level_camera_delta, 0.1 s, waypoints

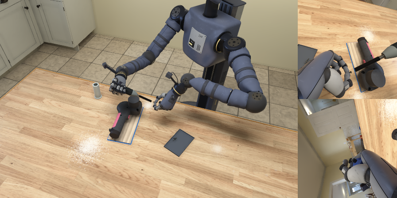R -140 712 816, 33 -67 -67, -43 53 -74, 0, tips 37 65 102, 20 37 70, 6 36 70, -9 33 68, -22 31 67. L 33 873 853, -62 64 46, 26 -38 89, 0, tips 18 -39 105, 19 -51 107, 7 -45 62, -10 -43 56, -22 -42 51. Base. Camera 1016, 0 70 71, 100 0 0

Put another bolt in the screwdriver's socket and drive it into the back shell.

R500499499501500499500t496509495i500506484m499508483r500509478l501507479 L497499500500500500501t501489494i502510493m500500500r500500500l501501500 B500500500
